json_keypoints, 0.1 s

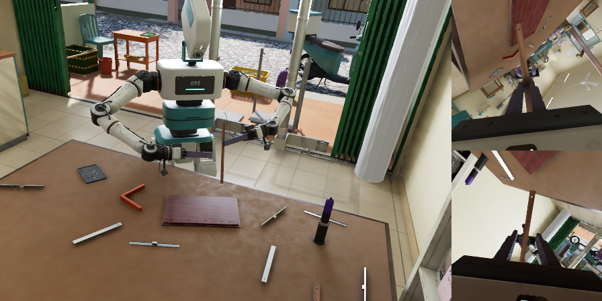R 484 -26 950, 2 99 -13, -87 -4 -49, 50. L 456 70 989, 14 -97 -17, 87 4 49, 18. Base. Camera 1796 -477 1703, -82 34 -46, 34 94 9
{"right": {"points": [480.8, -145.0, 965.0, 514.3, -24.5, 966.7, 453.2, -27.5, 932.4]}, "left": {"points": [439.0, 186.9, 1009.5, 472.8, 70.8, 998.0, 440.0, 69.2, 979.6]}, "base": [0.0, 0.0, 0.000]}

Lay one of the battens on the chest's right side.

{"right": {"points": [480.5, -148.5, 965.0, 514.2, -28.1, 966.6, 453.1, -30.9, 932.4]}, "left": {"points": [439.5, 182.5, 1009.5, 465.5, 66.0, 993.7, 447.9, 65.1, 983.9]}}
